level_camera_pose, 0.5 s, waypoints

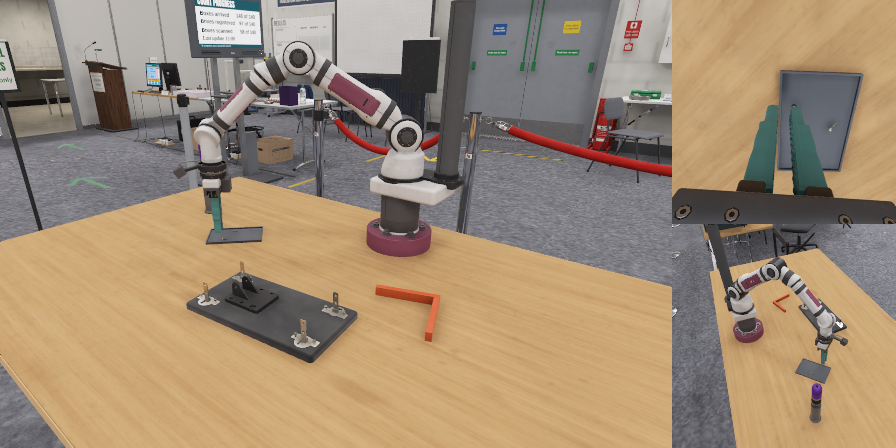R -312 422 1025, -2 100 1, -7 -2 100, 11. Camera 1232, 0 38 93, 100 0 0
R422606506498600501493498600011

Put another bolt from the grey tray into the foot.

R422613509500600500499500600011
